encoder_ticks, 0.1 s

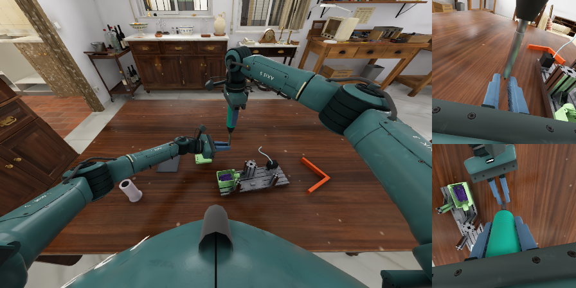R joints 90 11 -82 58 -94 96 -56, 578 -63 226, 0 1 -100, 98 21 0, 36. L joints 56 20 -80 59 -28 32 -99, 576 -50 74, 25 -93 -28, -96 -26 0, 14. Torso joints 386. Base. Head 0 45. Camera 111 0 556, 71 0 -71, 0 -100 0
3068,2170,1114,2704,976,3139,1415,36,2681,2270,1134,2717,1731,2416,920,14,386,0,0,2048,2048,2561

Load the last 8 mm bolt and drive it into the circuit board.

3069,2170,1115,2705,976,3140,1416,0,2681,2280,1134,2727,1730,2415,921,14,386,0,0,2048,2048,2561
